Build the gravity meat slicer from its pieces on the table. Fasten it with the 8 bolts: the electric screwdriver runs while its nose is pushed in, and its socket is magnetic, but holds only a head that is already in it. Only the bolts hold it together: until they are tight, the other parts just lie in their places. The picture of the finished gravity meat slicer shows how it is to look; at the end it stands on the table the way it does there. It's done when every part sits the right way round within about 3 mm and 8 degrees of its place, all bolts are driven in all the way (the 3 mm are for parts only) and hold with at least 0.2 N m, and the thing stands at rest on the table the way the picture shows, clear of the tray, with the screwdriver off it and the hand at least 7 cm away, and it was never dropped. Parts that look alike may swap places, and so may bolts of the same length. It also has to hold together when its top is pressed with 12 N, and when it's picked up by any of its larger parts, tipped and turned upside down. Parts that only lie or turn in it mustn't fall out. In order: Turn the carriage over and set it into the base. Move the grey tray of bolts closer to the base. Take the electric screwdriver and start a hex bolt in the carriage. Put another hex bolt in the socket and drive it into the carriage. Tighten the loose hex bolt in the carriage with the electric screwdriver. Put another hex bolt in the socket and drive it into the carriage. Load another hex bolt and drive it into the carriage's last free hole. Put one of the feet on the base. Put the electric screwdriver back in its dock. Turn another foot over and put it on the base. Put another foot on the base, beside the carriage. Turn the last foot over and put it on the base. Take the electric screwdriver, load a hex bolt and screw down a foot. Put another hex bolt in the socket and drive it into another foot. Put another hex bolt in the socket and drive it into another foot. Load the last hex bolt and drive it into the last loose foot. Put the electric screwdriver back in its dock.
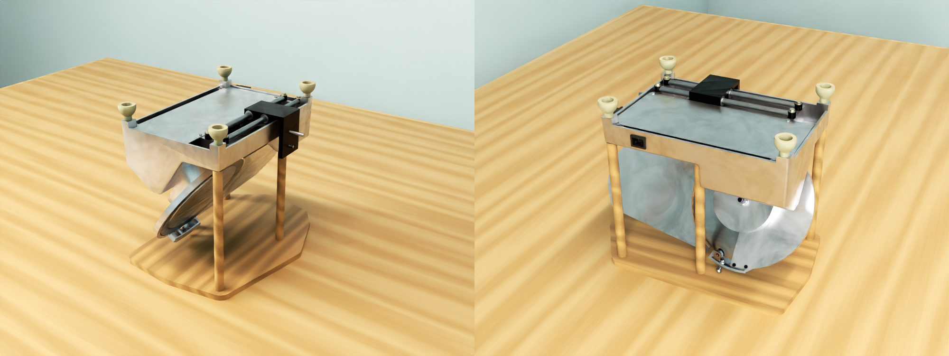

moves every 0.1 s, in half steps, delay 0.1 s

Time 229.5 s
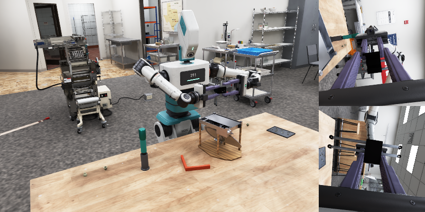C520 R577607599579502561501400501038e469566590 L586607601416499445501400501054e667615708

R478480495 L561510531504500495500
R484468496 L567520529505502490509
R490456499 L573532524510502482500
R494452501 L579544518518500475517
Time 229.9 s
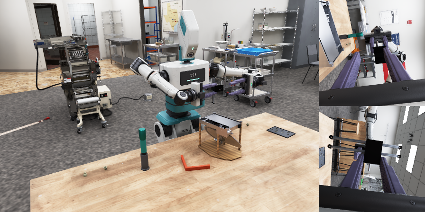C520 R573603598580502561501400501038e465564592 L599609608416504445497400498054e667612718

R497462502 L584556515522500468500
R498476501 L588562514525500464508e503470501
R500488500 L588566514526500461500
L587568515526500461508
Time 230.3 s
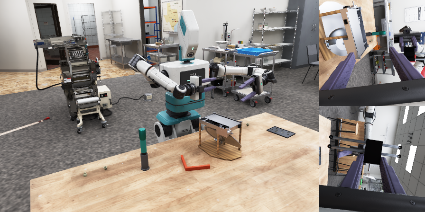C520 R572595598579502561502400501038e463560595 L617621612420530448475405483079e668607721

R500498500 L587568515526500461500
L588568514526500461508
L588566514526498461500
L589562516526498461509
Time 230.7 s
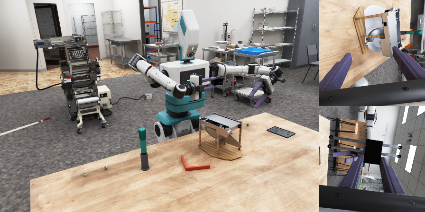C520 R572595598579502561501400501038e463560595 L637635615434561457449421466095e668603717

L592562517526500461500
L592564517526500461508
L592564517526500461500
L590564518524498462508
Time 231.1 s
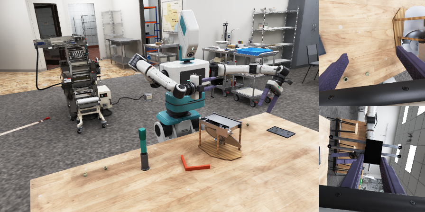C520 R572595598579502561501400501038e463560595 L657649619455584471431446452112e668602710

L589560516523498460500e495488465
Re497504499 L588560514524500459506
L582560511522500463500e495498461
L572558510519500470500
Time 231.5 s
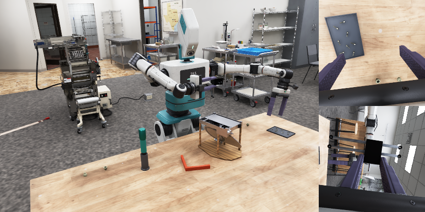C520 R572595599579502561501400502038e463559594 L677662623481598488420478444126e667600702

L555548506512500477500
L535550504508500486500
L517538501505500492500
L506524499
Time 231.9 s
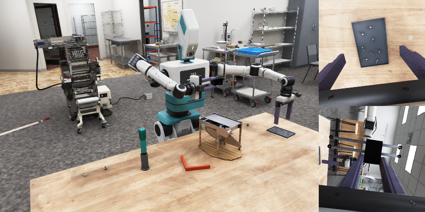C520 R572595598579502561501400501038e463560594 L689672625498600498418497442126e666602696

L502512499
hold
hold
hold
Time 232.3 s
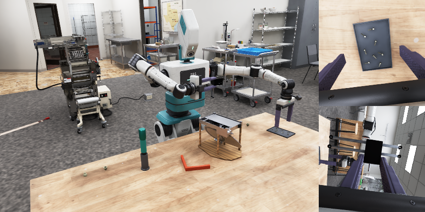C520 R572595598579502561501400501038e463560594 L690677625500600500418500443126e666603695

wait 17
L500504500
L497512499
L496526500500500500490
L495538499
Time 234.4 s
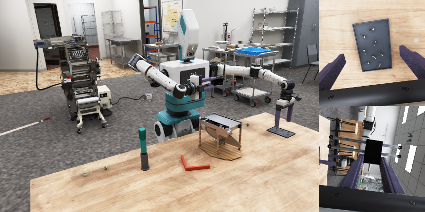C520 R572595598579502561501400501038e463560594 L690678625500600499418499442126e666603695

L493544497500502500486
L495542499
L496536498
L497528499
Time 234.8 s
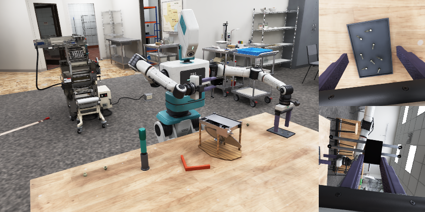C520 R572595598579502561501400501038e463560594 L689686624499600500418499443112e665607694

L499518498
L500512500
L500506500
hold
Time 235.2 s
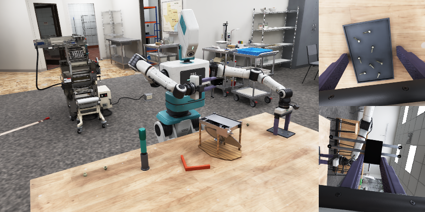C520 R572595598579502561501400501038e463560594 L689692624499600500418499443112e665609693

L500500500499500498460
L500500500499500498460
L500500500500500500460
L500500500500500500460
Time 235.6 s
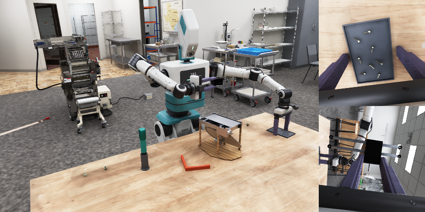C520 R572595598579502561501400501038e463560594 L688692624500600499418500443106e665609693

L499502498500500500490
L499500498500500500490
L499500498500500500490
hold
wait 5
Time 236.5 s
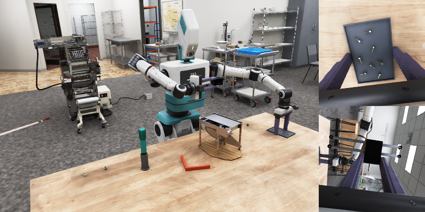C520 R572595598579502561501400501038e463560594 L689692624500600499418500443095e665609693

hold
hold
hold
hold
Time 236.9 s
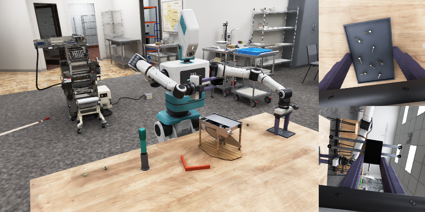C520 R572595598579502561501400501038e463560594 L689692624500600499418500443095e665609693

hold
hold
hold
hold
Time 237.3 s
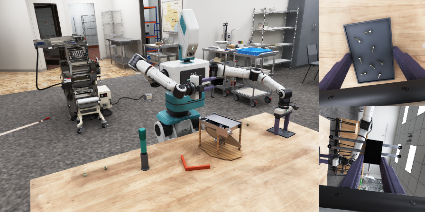C520 R572595598579502561501400501038e463560594 L689692624500600499418500443095e665609693

hold
hold
hold
hold
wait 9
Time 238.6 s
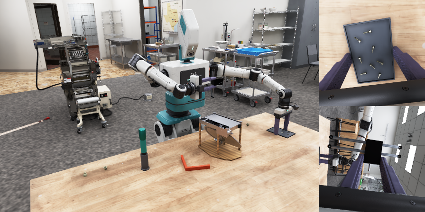C520 R572595598579502561501400501038e463560594 L689692624500600499418500443095e665609693

hold
hold
hold
hold
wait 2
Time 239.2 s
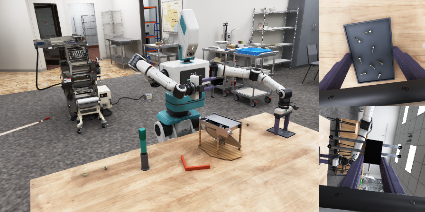C520 R572595598579502561501400501038e463560594 L689692624500600499418500443095e665609693

hold
hold
hold
hold
hold
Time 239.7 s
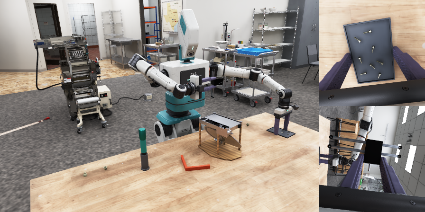C520 R572595598579502561501400501038e463560594 L689692624500600499418500443095e665609693

hold
hold
hold
hold
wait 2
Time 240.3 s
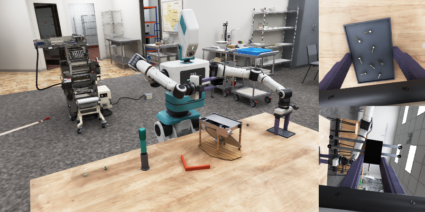C520 R572595598579502561501400501038e463560594 L689692624500600499418500443095e665609693

hold
hold
hold
hold
hold
